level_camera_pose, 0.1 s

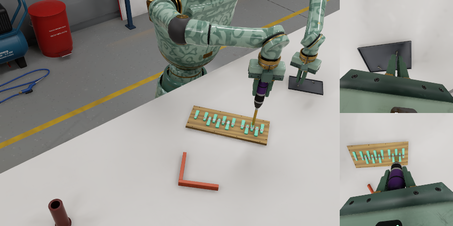R 319 746 909, 0 100 1, 99 0 -14, 33. L 580 911 1194, 4 100 5, -79 0 62, 7. Base. Camera 1704, 0 68 73, 100 -1 0
R580687477500600501599500486033 L645728548504600505421500562007 B500500500

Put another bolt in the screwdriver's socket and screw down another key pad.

R580687477500600501599500486023 L645730549504600505421500562008
